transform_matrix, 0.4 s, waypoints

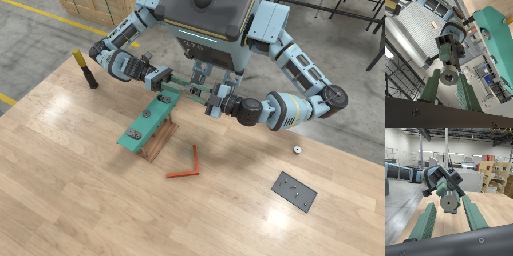R 422 62 289, 3 100 3, 95 -4 30, 46. L 423 105 290, 0 -100 -1, 71 0 -70, 30. Base. Camera 904 369 901, -47 -27 -84, -46 89 -2
right matrix: -0.298 0.954 0.031 0.422 -0.023 -0.040 0.999 0.062 0.954 0.297 0.034 0.289; gripper: 0.046
left matrix: -0.704 0.710 -0.001 0.423 0.004 0.003 -1.000 0.105 -0.710 -0.704 -0.005 0.290; gripper: 0.030
base: 0.000 0.000 0.000

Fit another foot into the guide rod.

right matrix: -0.297 0.954 0.051 0.422 -0.043 -0.066 0.997 0.072 0.954 0.294 0.061 0.290
left matrix: -0.704 0.710 -0.001 0.423 0.004 0.002 -1.000 0.105 -0.710 -0.704 -0.004 0.290; gripper: 0.015
